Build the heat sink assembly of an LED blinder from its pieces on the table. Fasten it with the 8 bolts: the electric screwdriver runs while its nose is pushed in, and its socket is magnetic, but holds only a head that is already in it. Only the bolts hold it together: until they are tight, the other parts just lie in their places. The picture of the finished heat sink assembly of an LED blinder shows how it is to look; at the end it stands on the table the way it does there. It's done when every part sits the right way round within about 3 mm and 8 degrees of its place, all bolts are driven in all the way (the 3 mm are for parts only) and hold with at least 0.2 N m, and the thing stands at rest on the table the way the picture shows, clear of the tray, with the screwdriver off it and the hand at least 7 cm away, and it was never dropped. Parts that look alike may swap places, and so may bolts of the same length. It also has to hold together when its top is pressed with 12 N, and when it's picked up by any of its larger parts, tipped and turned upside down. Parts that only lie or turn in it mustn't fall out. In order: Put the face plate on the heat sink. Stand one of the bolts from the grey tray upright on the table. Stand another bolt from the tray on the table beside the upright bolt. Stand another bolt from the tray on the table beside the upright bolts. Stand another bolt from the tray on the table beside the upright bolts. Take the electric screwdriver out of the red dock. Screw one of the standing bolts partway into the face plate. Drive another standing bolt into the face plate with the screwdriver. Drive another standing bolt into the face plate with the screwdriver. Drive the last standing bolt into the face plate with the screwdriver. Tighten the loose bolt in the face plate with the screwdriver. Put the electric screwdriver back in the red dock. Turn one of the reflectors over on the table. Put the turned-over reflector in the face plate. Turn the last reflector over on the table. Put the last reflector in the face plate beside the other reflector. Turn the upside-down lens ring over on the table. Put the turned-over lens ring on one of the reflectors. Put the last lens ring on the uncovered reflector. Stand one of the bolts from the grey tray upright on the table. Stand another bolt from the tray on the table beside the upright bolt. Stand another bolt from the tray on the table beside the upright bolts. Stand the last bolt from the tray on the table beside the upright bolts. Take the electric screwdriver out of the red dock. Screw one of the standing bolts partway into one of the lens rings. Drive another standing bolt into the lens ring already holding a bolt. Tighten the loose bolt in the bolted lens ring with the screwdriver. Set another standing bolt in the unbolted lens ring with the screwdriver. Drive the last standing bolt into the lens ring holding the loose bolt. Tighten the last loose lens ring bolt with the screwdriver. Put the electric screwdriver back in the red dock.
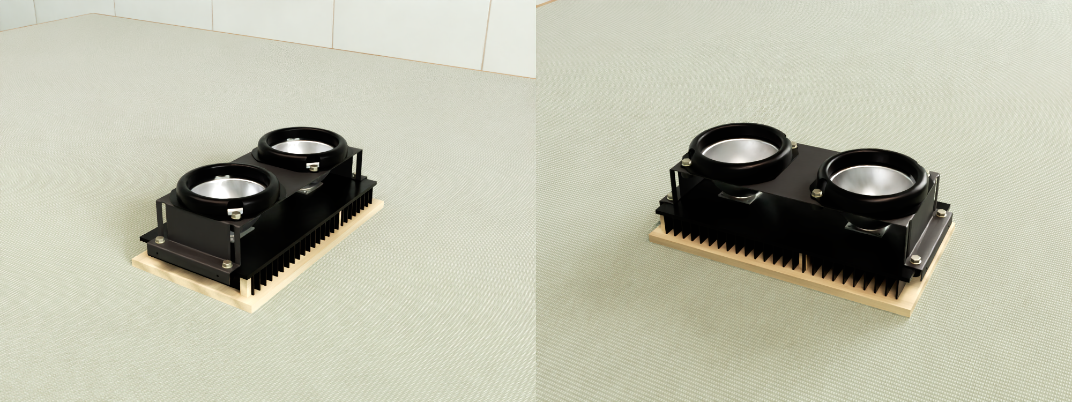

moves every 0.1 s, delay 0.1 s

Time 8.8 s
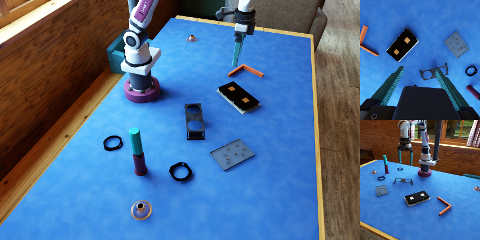C545 R557640465501600500470500405080

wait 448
R498503499
R495506497500499500474
R490513494500497500500
R485520491500496500500
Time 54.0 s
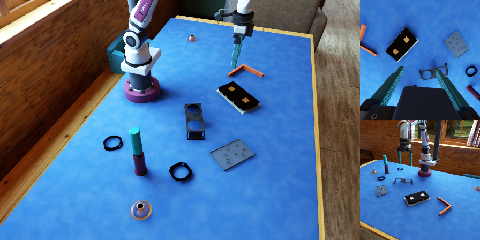C545 R555643464501600500472500404077

R479529487500494500500
R475534485500493500500
R472538484500492500500
R471539485499492501500
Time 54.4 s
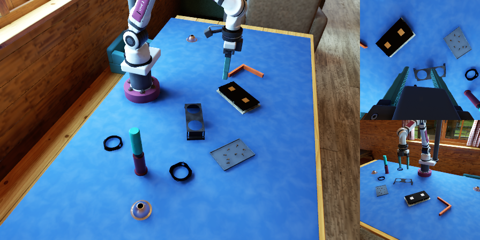C545 R545657458502600500481501402054

R470540486499492501500
R469541486499492501500
R469541487500492500500
R469540488500492500500
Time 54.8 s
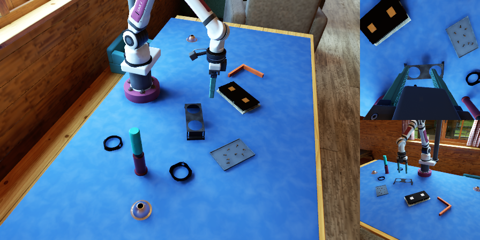C545 R532674452501600501493501400054

R471537490499492500500
R474534493499493501500
R480528496499495501500
R485524497499496501500
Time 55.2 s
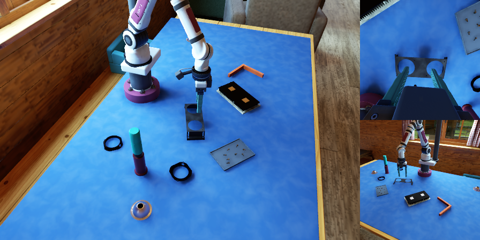C545 R522689449501600501503501400054

R491520498
R496517499500499500500
R499513500
R500509500
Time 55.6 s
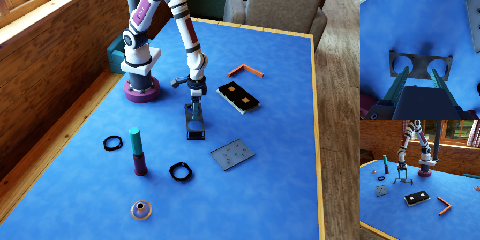C545 R519696449501600501505501400054

hold
R500501500
hold
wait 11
R500502500
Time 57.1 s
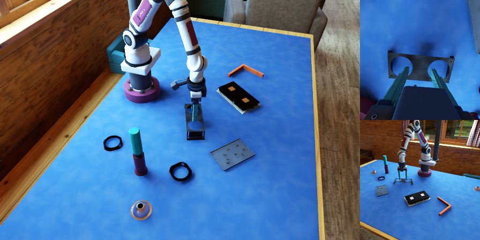C545 R519697449501600500505500400054

R500504500
R501507500
R501509500
R500508500
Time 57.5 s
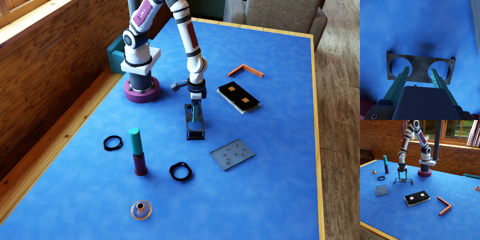C545 R519700449501600500505500400054

R500506500
hold
hold
R500500500499500500494
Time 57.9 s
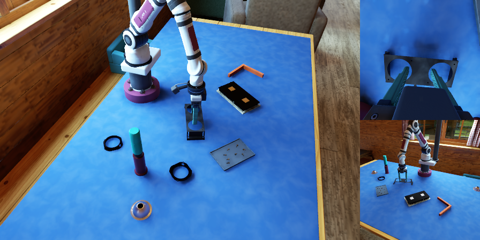C545 R519702449501600500505500400054

hold
R500500500500500500500
hold
R500500500500500500494
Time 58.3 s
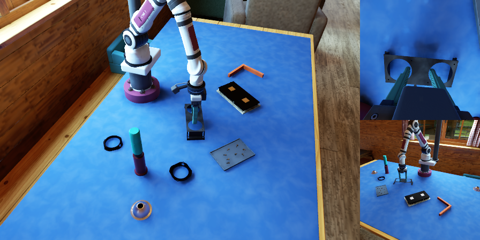C545 R519702449501600500505500400048

hold
R500500500500500500494
hold
hold
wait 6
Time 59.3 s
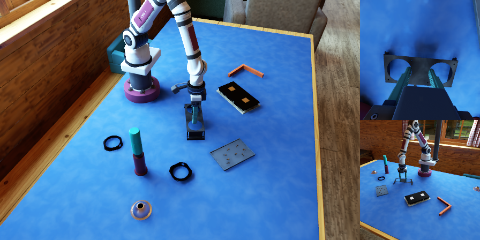C545 R519702449501600500505500400043

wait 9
R500497500
R501492499
R503488500500499500500
R506486502500498500500
R513488505500497500500
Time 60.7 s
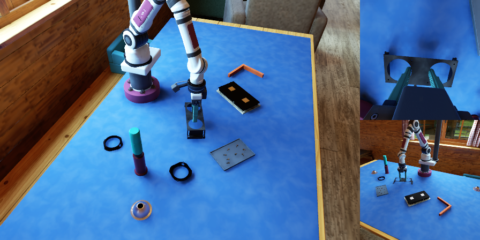C545 R520698449501600500506499400043

R521492507501495500500
R531494511501492500500
R538495516500490500500
R543495521500489499500
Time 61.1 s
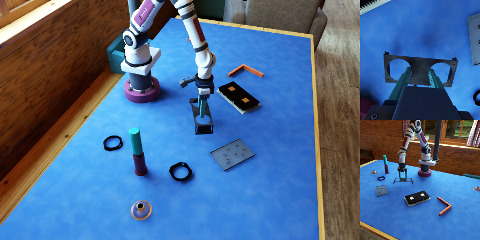C545 R530695452500600500515500401043

R546494527501489499500
R545494531501489499500
R544494533500488499500
R542494536501488499500
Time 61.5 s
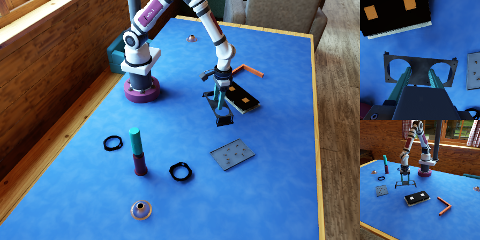C545 R549692463499600499530500405043

R541493540501488499500
R538493542501489499500
R534494541501490499500
R527496535501491499500
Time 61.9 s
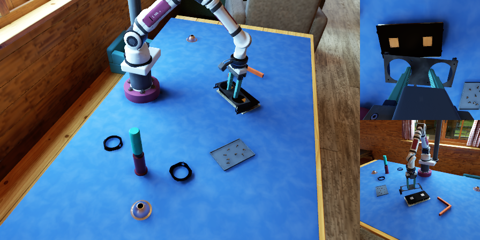C545 R565689480499600499546500411043

R521499528501493499500
R513505518501496499500
R507512508
R503513503500499499500
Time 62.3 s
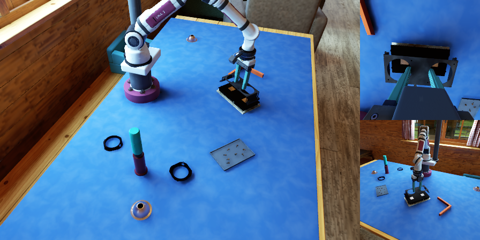C545 R572690490500600500553500415043

R501509501
R500505500
hold
hold
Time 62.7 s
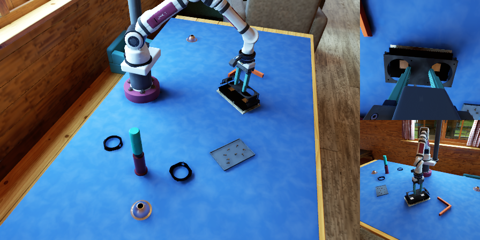C545 R573694490501600500554499416043

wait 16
R500501500
R499503500
R499505500
R499506500
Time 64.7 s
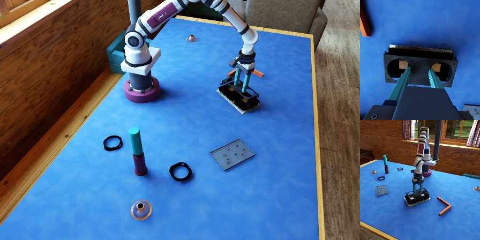C545 R573695490501600500554499416043

R500506500
R500506500
R500504500
R500502499
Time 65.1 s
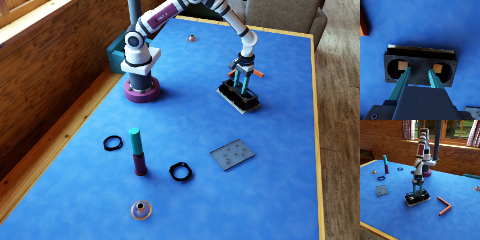C545 R573697490500600500554499416043

R500501499
hold
hold
hold
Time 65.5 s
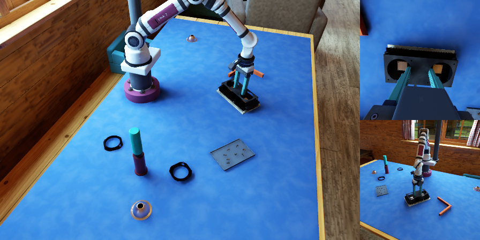C545 R573698490501600500554500416043

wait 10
R500501500500500500515
R500501500500500500511
hold
hold
hold
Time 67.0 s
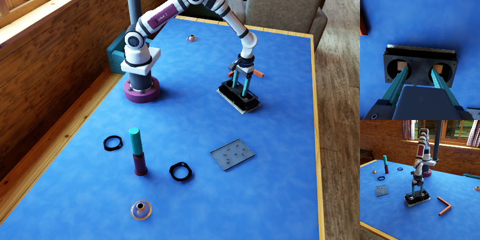C545 R573698490501600500554500416054

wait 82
R500497500
R500494500
R500489500
R500484500
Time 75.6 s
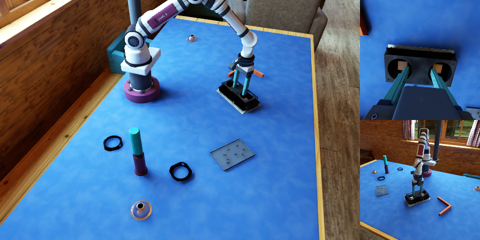C545 R573696490501600500554499416054

R500481498
R499480496500501500460
R498487488500503500460
R498497479500505500460
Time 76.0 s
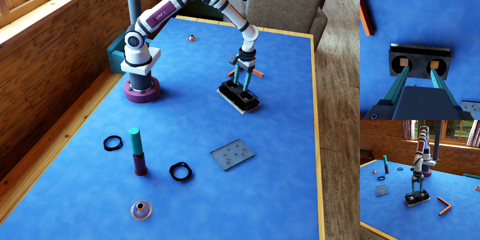C545 R572688488501600500553499415054

R498505467500507499461
R497508457500509499500
R497509450500510498500
R496509447500511498500
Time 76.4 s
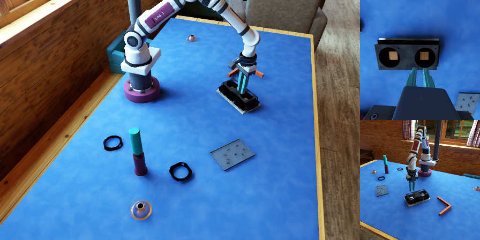C545 R571690474502600501543500410012

R495509446500512498500
R495509445500512498500
R495510444500512498500
R496510444499512498500
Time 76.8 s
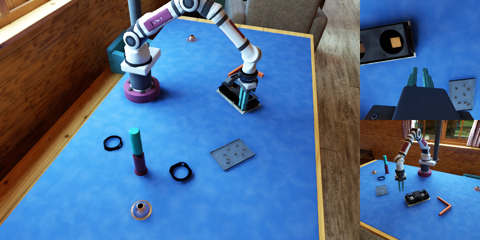C545 R569694451505600502527500404012

R496510445499512498500
R495510446500512498500
R494509449500511498500
R494508453499510499500
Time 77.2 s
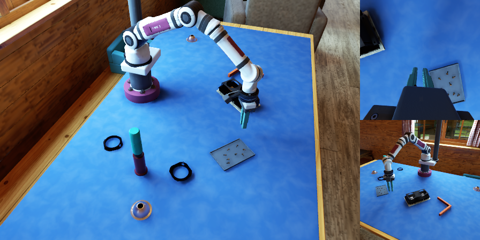C545 R567698429508600502510501401012

R496508460499509499500
R497508468499507499500
R498510478499504499500
R500513488499502499500
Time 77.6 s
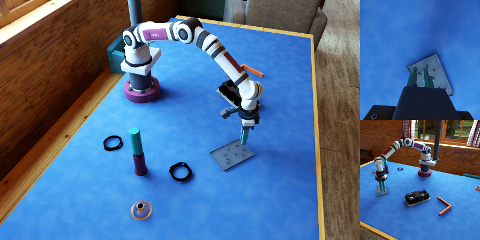C545 R566702413509600501499501400012

R501512495
R501508498
R501504499
R500502500
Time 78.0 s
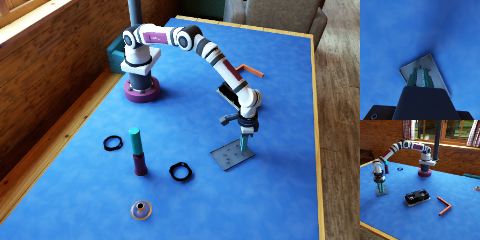C545 R566706411509600500498500400012

hold
hold
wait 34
R500501500
R500502500
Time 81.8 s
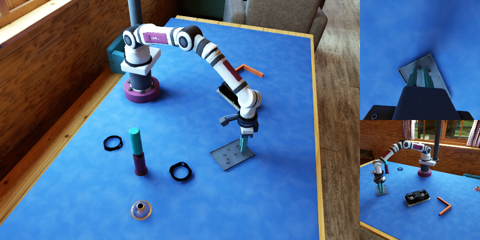C545 R566706411510600500498500400012

R500503500
R500503500
R501502499
R501502499
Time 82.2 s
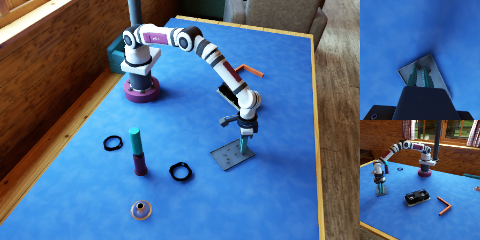C545 R566707411510600500498500400012

R500502500
R499502500
R499502500
R500500500
hold
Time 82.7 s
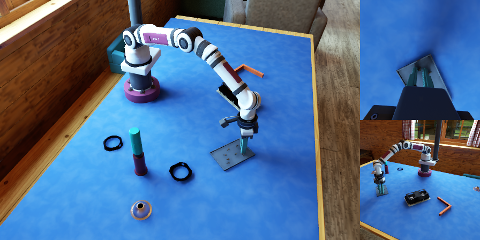C545 R566708411510600500498500400012

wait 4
R500500500500500500488
hold
hold
hold
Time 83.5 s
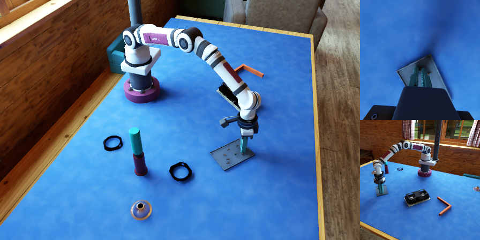C545 R566708411510600500498500400006

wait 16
R499498500
R499494500
R499490501500501500500
R500486502501502499500
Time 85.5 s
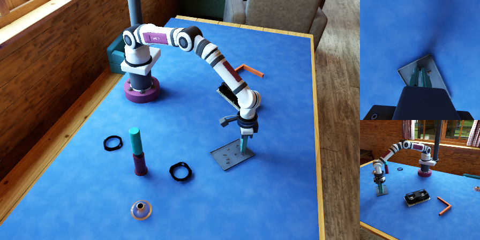C545 R566705411510600500497500400006

R500487505504505499500
R499490508506509498500
R499493513509514496500
R500492517513518495500
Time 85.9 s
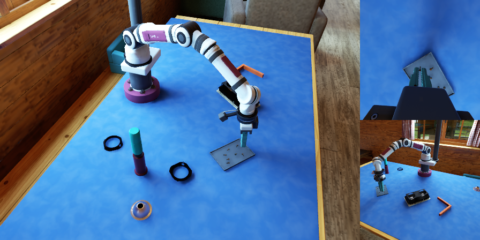C545 R566701415514599506485508401006

R500492520516520496500
R499493522517522497500
R499494523518523498500
R498495522520522499500
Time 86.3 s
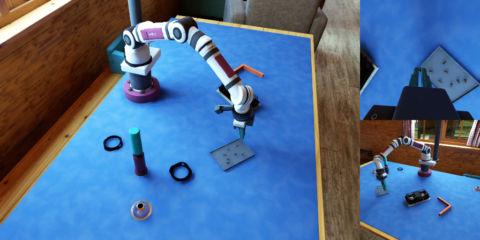C545 R566698424523595522456530415006

R498497521521521500500
R498498521521521502500
R497499521522521503500
R497499521522520505500
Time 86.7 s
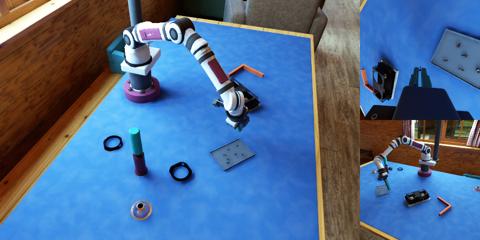C545 R565697432531586541433550445006

R497499521523518506500
R497499522523517508500
R497499522523517509500
R497501521523516510500
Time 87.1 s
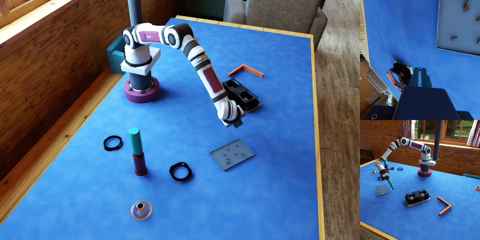C545 R564696441535573558418554482006

R498501520524515511500
R498502521524514513500
R497503521524512514500
R497504521524511514500
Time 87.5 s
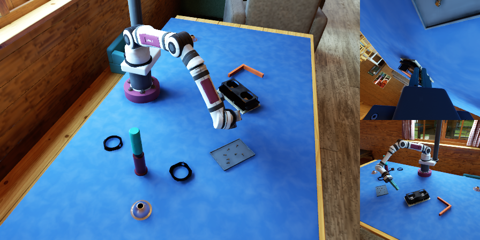C545 R563697450537557573409538516006

R497505520523510515500
R497506518521508515500
R497506515518505513500
R497507511514504510500
